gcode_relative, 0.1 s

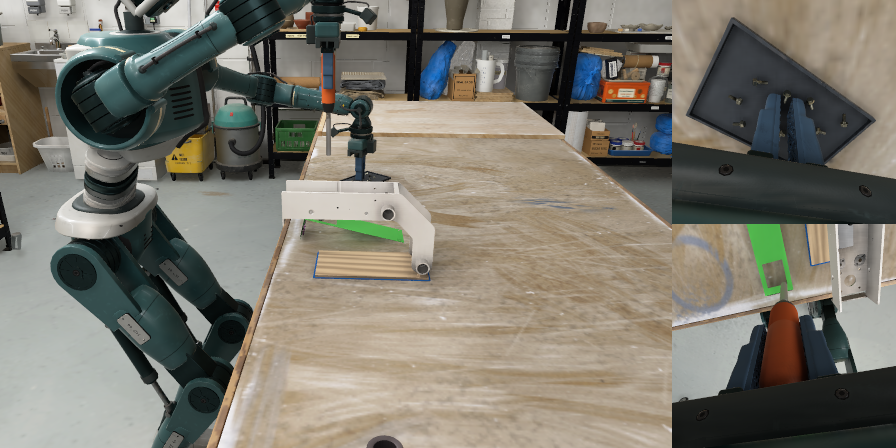R 427 10 368, 0 -1 -100, 0 -100 1, 29. L 501 447 18, 0 0 -100, 31 95 0, 9. Base. Camera 487 -1218 560, -3 92 -39, 100 4 0

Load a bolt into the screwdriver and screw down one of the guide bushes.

T1 G91 G1 X0.0 Y0.0 Z0.0 A0.0 B0.0 C0.0 S0.3
T2 G91 G1 X0.1 Y-0.1 Z-0.8 A0.0 B0.0 C0.0 S9.4
